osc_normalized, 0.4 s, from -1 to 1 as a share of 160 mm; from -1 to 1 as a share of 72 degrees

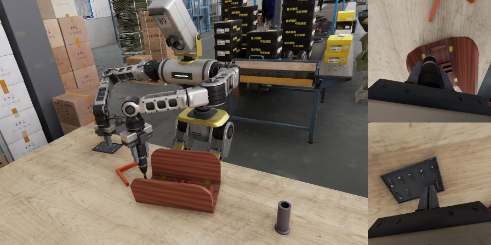R 341 -373 797, 0 3 -100, -8 100 3, 2. L 525 59 950, 0 0 -100, -97 23 0, 38. Base. Camera 1087 664 1462, -74 -52 -43, -53 84 -10

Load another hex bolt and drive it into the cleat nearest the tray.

[0.205, 0.441, 0.088, 0.279, -0.057, 0.268, 1.00, -0.038, -0.104, 0.269, -0.001, 0.001, 0.028, 1.00, 0.000, 0.000, 0.000]
